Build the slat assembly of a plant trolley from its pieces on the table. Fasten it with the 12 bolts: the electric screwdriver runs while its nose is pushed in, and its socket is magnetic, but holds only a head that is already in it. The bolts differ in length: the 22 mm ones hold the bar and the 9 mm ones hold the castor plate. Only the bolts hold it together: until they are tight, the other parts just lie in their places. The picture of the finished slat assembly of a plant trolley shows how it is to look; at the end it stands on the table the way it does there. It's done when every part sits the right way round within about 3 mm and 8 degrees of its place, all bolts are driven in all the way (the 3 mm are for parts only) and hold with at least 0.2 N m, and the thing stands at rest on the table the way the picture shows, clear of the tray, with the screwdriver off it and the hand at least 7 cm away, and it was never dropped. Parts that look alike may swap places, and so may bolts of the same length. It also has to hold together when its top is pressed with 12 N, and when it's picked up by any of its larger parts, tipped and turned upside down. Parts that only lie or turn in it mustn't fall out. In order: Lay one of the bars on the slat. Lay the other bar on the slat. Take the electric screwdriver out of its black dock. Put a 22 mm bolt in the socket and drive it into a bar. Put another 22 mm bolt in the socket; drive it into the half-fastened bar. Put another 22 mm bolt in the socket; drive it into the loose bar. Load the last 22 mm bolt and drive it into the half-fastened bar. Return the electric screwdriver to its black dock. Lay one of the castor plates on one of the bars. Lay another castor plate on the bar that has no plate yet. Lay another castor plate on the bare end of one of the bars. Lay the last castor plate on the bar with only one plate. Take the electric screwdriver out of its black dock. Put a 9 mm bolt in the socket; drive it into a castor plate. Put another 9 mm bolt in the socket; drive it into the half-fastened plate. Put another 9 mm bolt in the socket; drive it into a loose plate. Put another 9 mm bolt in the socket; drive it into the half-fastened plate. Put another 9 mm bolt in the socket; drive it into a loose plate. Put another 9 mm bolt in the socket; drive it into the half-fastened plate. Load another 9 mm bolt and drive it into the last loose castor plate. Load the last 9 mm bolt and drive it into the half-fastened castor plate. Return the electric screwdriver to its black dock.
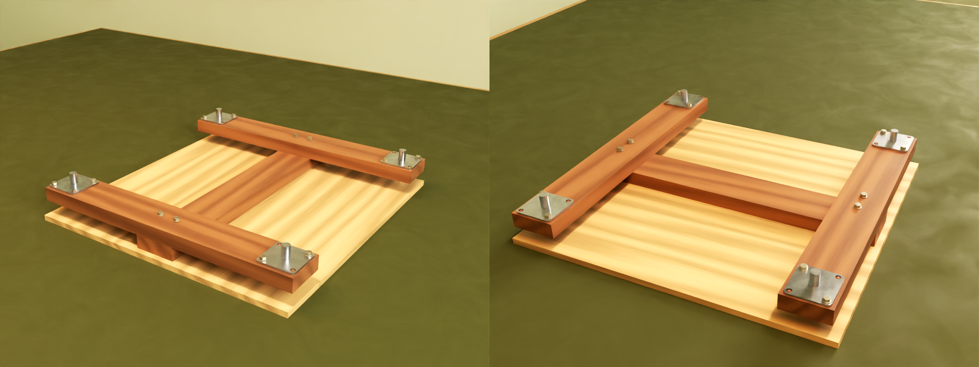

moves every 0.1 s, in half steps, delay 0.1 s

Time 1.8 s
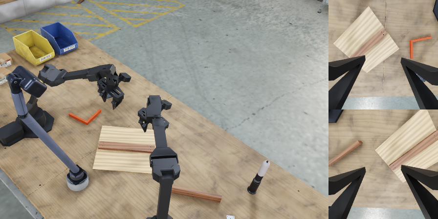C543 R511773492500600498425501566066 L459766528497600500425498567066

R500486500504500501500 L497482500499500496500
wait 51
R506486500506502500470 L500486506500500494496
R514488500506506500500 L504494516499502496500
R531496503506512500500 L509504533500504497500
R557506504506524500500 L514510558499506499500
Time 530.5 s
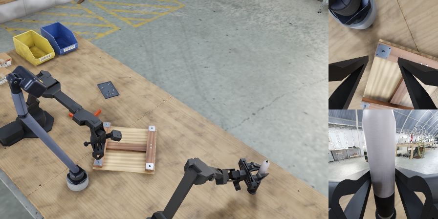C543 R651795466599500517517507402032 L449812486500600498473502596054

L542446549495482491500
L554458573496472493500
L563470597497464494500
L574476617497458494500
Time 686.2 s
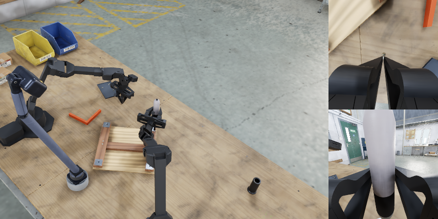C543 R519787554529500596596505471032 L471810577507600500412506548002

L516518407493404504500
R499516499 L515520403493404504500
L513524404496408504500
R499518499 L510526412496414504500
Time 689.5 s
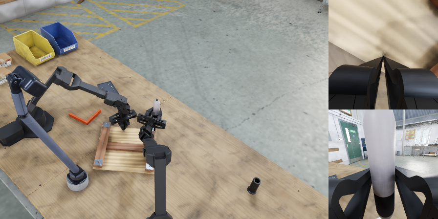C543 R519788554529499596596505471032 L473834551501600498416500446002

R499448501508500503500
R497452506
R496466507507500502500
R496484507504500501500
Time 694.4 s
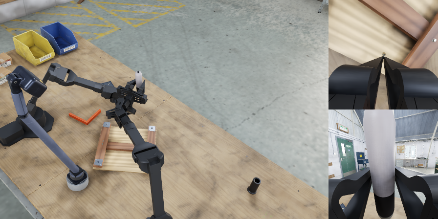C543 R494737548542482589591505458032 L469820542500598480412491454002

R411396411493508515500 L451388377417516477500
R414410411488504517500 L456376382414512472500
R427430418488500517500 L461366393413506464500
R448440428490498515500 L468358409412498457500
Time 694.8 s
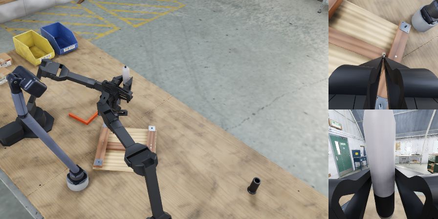C543 R479726536548490587588507453032 L460808522503581441406482471002

R476436440497500514500 L477356427413486453500
R497436453503500511500 L488360450413472450500
R509446466 L500372480415458452500
R513456476508500506500 L512390516422442453500
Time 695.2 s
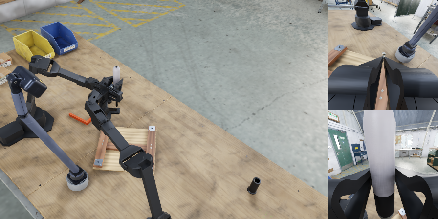C543 R471722528547500588588508453032 L455787508522536409404493474002

L522410554430424459500
L525432581443416466500
L527454591457416475500
R516448479 L530472583469426482500
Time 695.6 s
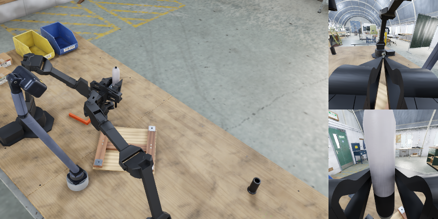C543 R471724528547501588588507453032 L458777513554499416416498446002

R514452483510500504500 L534482561482442490500
R514454483 L536480532489462494500
L535472502492480497500
L528464489
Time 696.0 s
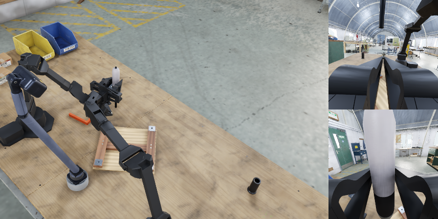C543 R471724528547501588588507453032 L464776524580486442441493420002

L523452486496498493500
L514450489497500491500
L507454493499500490500
hold
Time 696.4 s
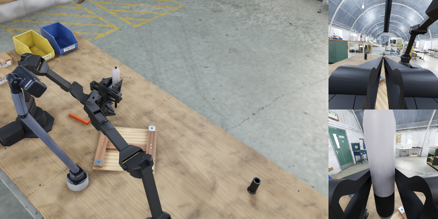C543 R471724528547501588588507453032 L467773522581486444442492419002

L499462496
hold
hold
L499464496
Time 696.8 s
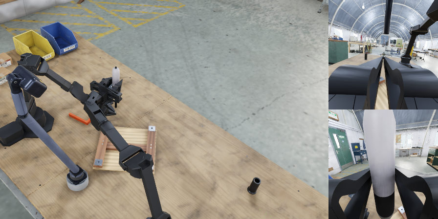C543 R471724528547501588588507453032 L467773522582486444443492419002

hold
hold
hold
hold
hold
hold
R514454486
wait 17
L499462499
R516454485 L500458500
L500446500
L501432501
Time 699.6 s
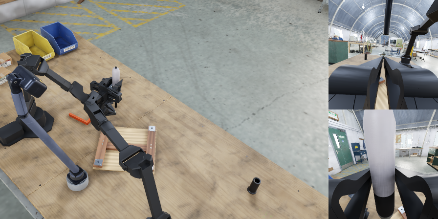C543 R471724528547501588588507453032 L467772522581486444442492419002

L500428503
L500430503
L500438503
R514458486508500503500 L499444501500500489500
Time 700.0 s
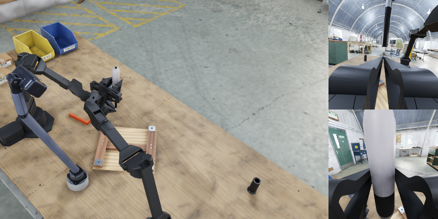C543 R471724528547501588588507453032 L467767522581485443442492419002

R514460486507500504500 L497448503
R513464488 L497450503
L499452504
R513464488
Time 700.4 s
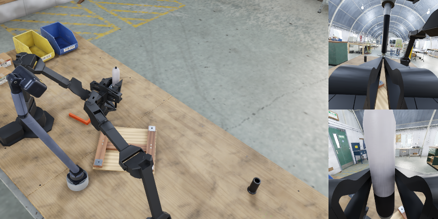C543 R471724528547501588588507453032 L467765522581486443442493419002

L499460501
L500468497497500491500
L501470496
hold
L503470494
L504472493
L504470493
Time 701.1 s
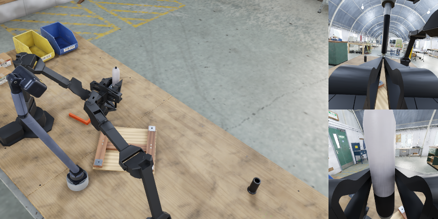C543 R470724528547501588588507453032 L468765522581485443442492419002

L506470492
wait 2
R512464486
hold
R512464486
hold
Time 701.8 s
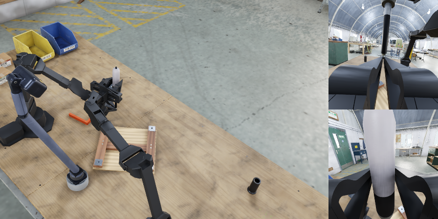C543 R471724528547501588588507453032 L468765521581486443442492419002

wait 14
R512464486 L501466496500500492500
R513466488 L499458501503500494500
R513466488507500504500 L497454503508500500500
R512464489 L494450503514502509500
L493448504520500512500
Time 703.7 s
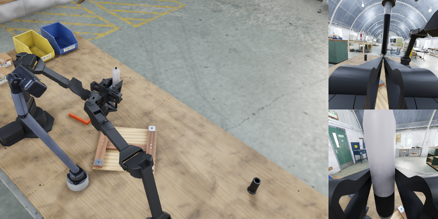C543 R471725528548502588588506452032 L468766521582489443442492419002

R512464489507500504500 L493448504524500513500
R516462488 L493446504525500512500
R520460486508500506500 L493446504525502512500
R520458486508496506500 L496448507521504507500
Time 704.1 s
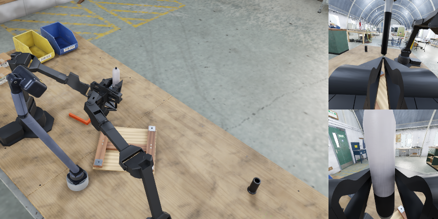C543 R471725528548502588588507452032 L467766522581508442443492418002

R519458488508492506500 L500454506517508503500
R517458489508486506500 L503458506511514497500
R517460489508482506500 L503460506507518493500
R516462490507478504500 L504462504503522492500
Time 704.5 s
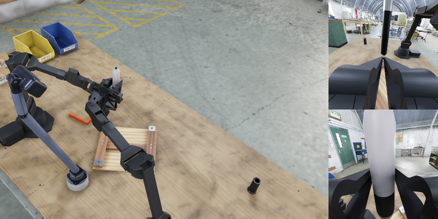C543 R470724528544501590590507456032 L467766522577521440440494420002

R514466492507478504500 L507466504500524492500
R514462492507478504500 L507468504500524492500
R513462490507476504500 L506468503500524492500
R512462489507476504500 L506466503499524493500
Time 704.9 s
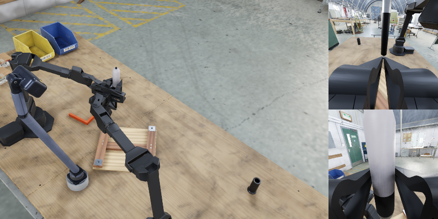C543 R470724529531501595595507469032 L467765522568522430429496430002

R510462487507476504500 L503466503497524491500
R510462487507476504500 L503466503497524491500
R509462489507476504500 L503466503497524491500
R509462489507476504500 L504466504500524492500
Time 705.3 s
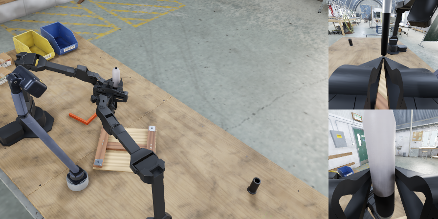C543 R469724529519501598598507481032 L467765522559522422421496439002

R509462489507476504500 L504468504500524492500
R509462486507476504500 L504468504499524493500
R507464485507476504500 L503470503497524491500
R507464485507480502500 L503470503497520491500
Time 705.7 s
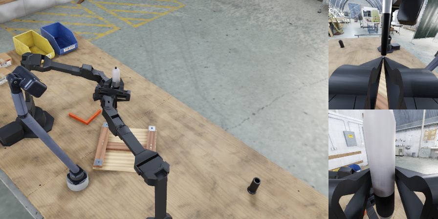C543 R468724529503501600600507496032 L467765522546522414412497452001

R510464485507484502500 L501470504499514493500
L501468504500510492500
L503468506
hold
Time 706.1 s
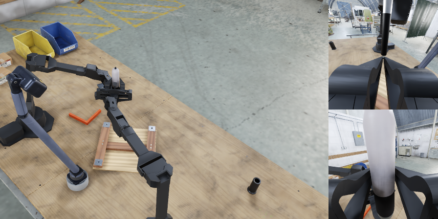C543 R467724529495501600600507505032 L467765521538522410408497460002

hold
hold
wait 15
L504468507496498493514
L504468507496498493506
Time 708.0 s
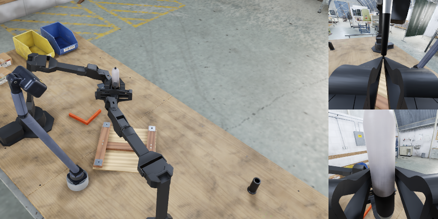C543 R467724529494501600600507506032 L467765521537523410408497461002

R516462488 L503472506
R509462489508500503500 L501476501
R506462489 L501482499500498494500
R506458486 L500488500501500496500
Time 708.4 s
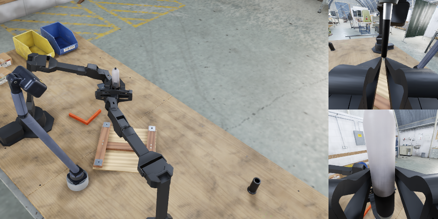C543 R467725529494501600600507506032 L467764522538521410408497461005

R506454486508500503500 L499496499500500497500
R507452485 L499500499500500497500
L499504499
R506450483 L501508499
L501508499
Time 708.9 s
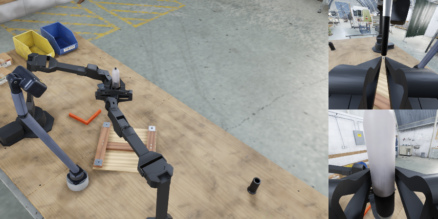C543 R467725529495502600600507505032 L467766522538522410408498460005

L501506499
L500500500
hold
hold
